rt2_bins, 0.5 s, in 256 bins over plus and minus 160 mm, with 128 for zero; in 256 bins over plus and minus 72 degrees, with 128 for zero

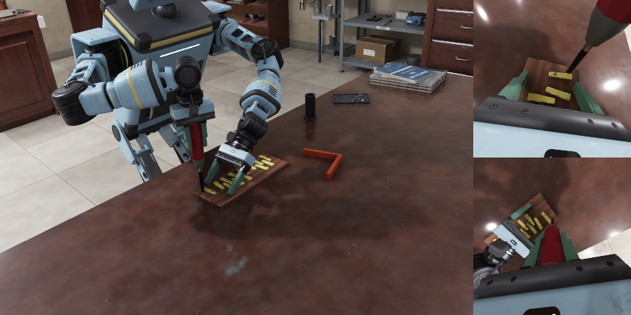R 527 -240 176, -1 -1 -100, -35 -94 1, 33. L 554 -198 27, 3 -77 -63, -100 -4 0, 89. Base. Camera 1437 -889 731, -66 58 -48, 69 72 -8

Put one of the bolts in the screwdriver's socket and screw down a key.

0 128 130 128 128 128 128 254 128 128 128 128 128 128 48 128 128 128
